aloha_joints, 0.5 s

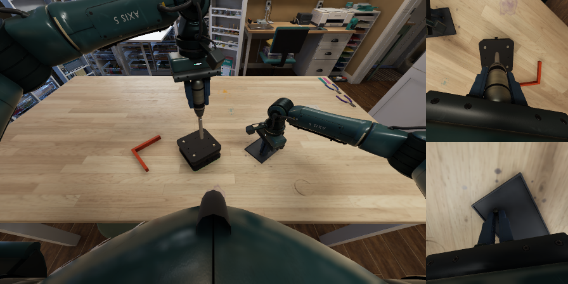R joints 69 41 -84 89 -105 82 -61, 494 -210 780, 0 0 -100, 95 32 0, 8. L joints 103 19 -85 85 -78 100 -92, 469 41 1036, 0 -1 -100, -34 94 0, 33. Torso joints 344. Base. Head 0 48. Camera 108 0 1270, 67 0 -74, 0 -100 0
[1.804, 0.325, -1.492, 1.491, -1.357, 1.737, -1.597, 0.30, 1.212, 0.715, -1.464, 1.549, -1.839, 1.439, -1.067, 0.08, 0.344, 0.000, 0.000, 0.000, 0.002, 0.839]

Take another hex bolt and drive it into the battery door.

[1.806, 0.324, -1.491, 1.490, -1.356, 1.738, -1.597, 0.00, 1.200, 0.716, -1.465, 1.540, -1.841, 1.421, -1.083, 0.00, 0.344, 0.000, 0.000, 0.000, 0.003, 0.839]
